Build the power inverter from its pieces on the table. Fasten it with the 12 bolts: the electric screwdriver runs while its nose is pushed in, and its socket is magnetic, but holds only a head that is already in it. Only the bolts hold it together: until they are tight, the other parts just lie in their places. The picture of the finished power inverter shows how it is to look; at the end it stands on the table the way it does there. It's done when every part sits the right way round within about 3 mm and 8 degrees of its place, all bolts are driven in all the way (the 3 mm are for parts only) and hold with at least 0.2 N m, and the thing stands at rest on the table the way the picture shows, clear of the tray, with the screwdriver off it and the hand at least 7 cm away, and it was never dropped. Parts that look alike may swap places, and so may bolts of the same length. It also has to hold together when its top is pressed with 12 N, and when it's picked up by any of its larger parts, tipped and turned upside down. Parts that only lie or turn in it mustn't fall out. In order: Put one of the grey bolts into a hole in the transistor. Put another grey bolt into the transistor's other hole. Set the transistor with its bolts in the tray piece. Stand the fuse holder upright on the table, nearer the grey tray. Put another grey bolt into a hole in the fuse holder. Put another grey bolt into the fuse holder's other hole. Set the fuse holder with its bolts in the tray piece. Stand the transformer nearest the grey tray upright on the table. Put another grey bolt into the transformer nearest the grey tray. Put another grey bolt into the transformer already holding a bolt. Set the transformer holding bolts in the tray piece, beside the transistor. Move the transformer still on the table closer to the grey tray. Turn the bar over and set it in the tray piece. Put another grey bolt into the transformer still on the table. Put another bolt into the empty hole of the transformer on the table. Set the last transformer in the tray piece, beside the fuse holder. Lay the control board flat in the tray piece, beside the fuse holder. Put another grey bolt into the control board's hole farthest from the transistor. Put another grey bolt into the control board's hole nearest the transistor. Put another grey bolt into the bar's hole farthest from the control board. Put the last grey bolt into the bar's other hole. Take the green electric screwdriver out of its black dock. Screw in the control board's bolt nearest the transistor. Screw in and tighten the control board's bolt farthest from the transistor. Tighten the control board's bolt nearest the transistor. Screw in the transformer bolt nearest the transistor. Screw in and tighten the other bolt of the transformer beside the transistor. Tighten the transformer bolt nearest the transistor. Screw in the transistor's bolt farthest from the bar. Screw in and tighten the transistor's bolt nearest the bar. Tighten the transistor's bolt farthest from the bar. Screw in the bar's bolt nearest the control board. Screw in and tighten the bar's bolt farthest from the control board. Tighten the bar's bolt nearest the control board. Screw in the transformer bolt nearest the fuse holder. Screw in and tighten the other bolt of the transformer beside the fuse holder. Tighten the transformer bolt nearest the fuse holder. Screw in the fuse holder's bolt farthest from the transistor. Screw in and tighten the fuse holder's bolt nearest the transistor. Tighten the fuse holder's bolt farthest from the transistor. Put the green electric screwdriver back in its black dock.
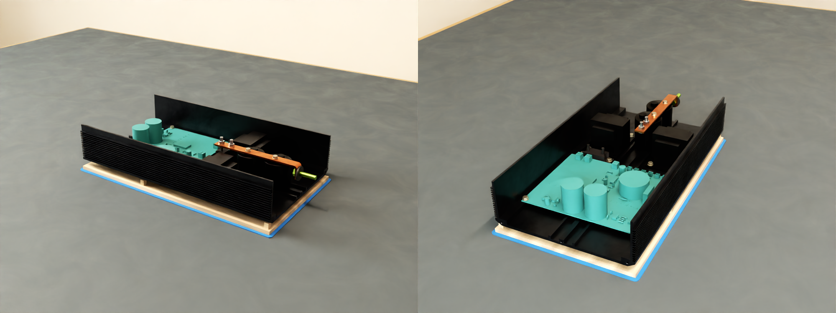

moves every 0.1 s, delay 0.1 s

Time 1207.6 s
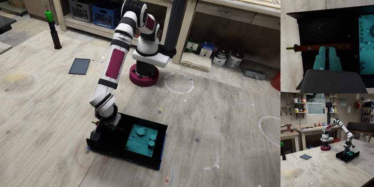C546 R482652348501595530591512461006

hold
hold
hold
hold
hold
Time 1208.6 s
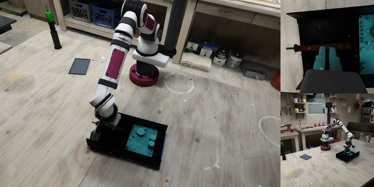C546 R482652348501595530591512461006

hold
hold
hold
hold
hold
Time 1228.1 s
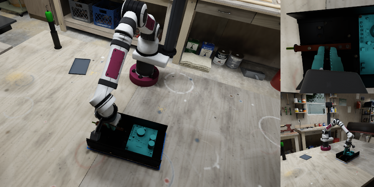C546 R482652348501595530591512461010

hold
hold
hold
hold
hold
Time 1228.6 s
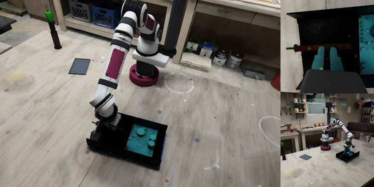C546 R482652348501595530591512461010

hold
hold
hold
hold
hold
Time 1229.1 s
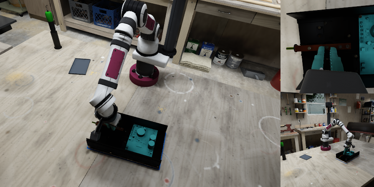C546 R482652348501595530591512461010

hold
hold
hold
hold
hold
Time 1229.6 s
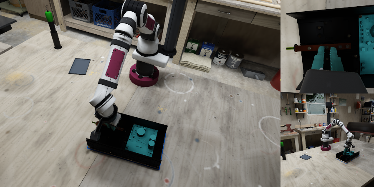C546 R482652348501595530591512461010

hold
hold
hold
hold
hold
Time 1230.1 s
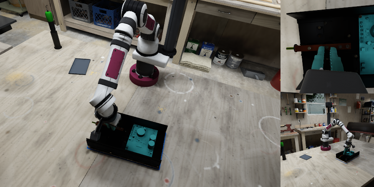C546 R482652348501595530591512461010

hold
hold
hold
hold
hold
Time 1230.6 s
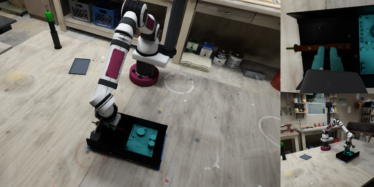C546 R482652348501595530591512461010

hold
hold
hold
hold
hold
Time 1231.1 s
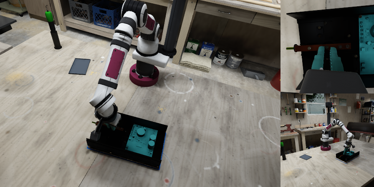C546 R482652348501595530591512461010

hold
hold
hold
R500499500
R500497500
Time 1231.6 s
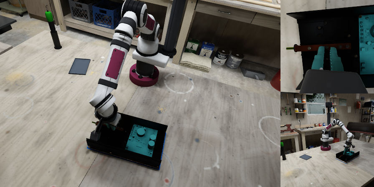C546 R482652348501595530591512461010

R497492503499499499540
R493486508499497499540
R486481515498495498540
R479477523497493497535
R474476529496491496500
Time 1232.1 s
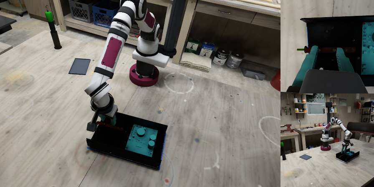C546 R476644354502596527594508467050

R470476533496489496500
R468476535496488496500
R468477536496488497500
R468479537496488498500
R467480538496488499500
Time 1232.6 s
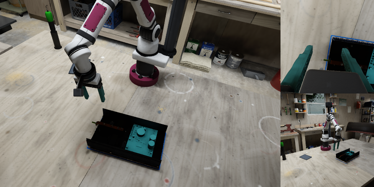C546 R460632373503598517599499487056

R467481540496488499500
R468482540496488499500
R468482539497488500500
R468482539497487501500
R468483540497487502500
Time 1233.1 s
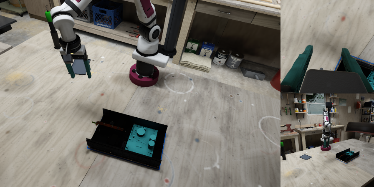C546 R443622393501600508600498510056

R468484541498488502500
R468485542498488502500
R469486542498487503500
R469486542499487504500
R468487543500488504500
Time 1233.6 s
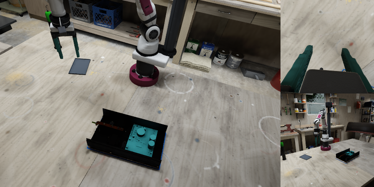C546 R427614415495600502595504532056

R469488544500488504500
R469489545500487504500
R470490546501487504500
R471491546501488505500
R471491546502488505500
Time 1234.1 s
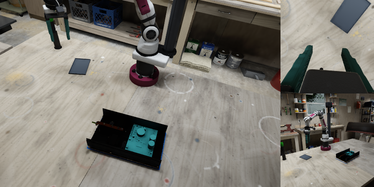C546 R412608439488599499584511553056

R471492546503488505500
R471493547503487505500
R472495547504487505500
R473496547504488505500
R473496548505488505500
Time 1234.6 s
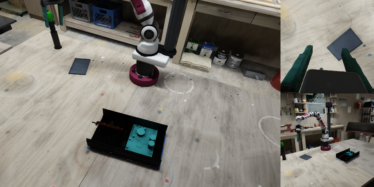C546 R398605463481598500569514571056

R473497550506488505500
R474498550506488505500
R474499550507488505500
R474500551507488504500
R476501549508489504500
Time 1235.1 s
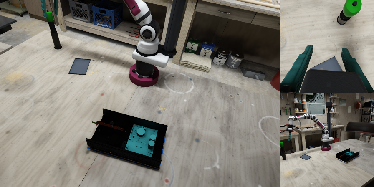C546 R385604489474596504550510586056

R479502544508490504500
R483502535506492503500
R488502524504494502500
R492502514503497501500
R496501506502499501500
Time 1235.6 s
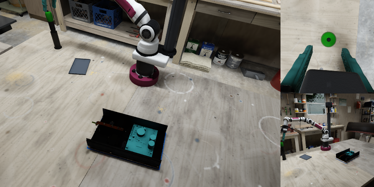C546 R378605505470595509538504592056

hold
R499499500
hold
hold
hold
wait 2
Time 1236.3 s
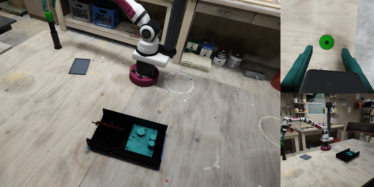C546 R378605506469595510538503592056

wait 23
R500502500
R499505500
R497510500
R496515500
R495518501
R494521502
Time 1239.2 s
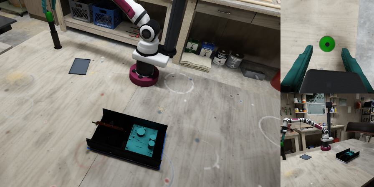C546 R376610506470595509538503592056

R494522502
R494521503
R494519503
R494518503
R495514502
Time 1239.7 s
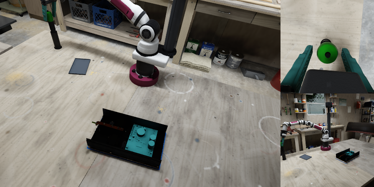C546 R373621507470595509538503592056

R497510501
R498505500
hold
hold
R500500500500500500464
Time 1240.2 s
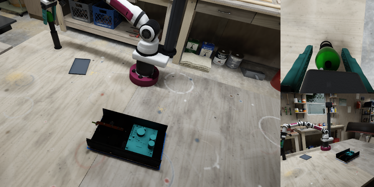C546 R372625507469595510538503592056

hold
hold
hold
hold
hold
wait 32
